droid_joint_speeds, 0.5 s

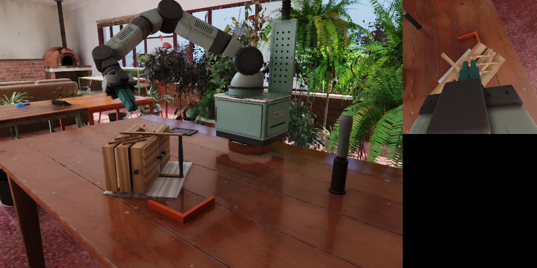R joints 47 58 39 81 19 64 -115, 538 -90 1010, 7 77 -63, 100 -9 1, 6. Camera 1039 683 1165, -70 -66 -27, -68 73 -1

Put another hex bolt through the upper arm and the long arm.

[0.12, 0.27, 0.12, -0.09, 0.13, 0.13, -0.16, 1.00]
